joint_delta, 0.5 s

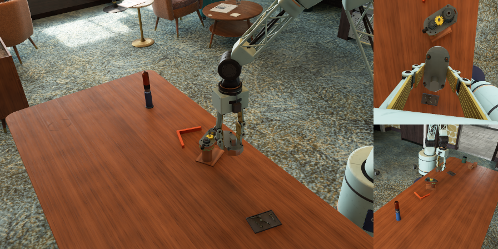R joints 88 22 118 0 40 55, 56 -621 209, 0 0 -100, -60 80 0, 70. Torso joints 21. Base. Camera 1296 -429 1161, -79 -24 -57, -25 97 -6

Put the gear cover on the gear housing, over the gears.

R515504470501523270491
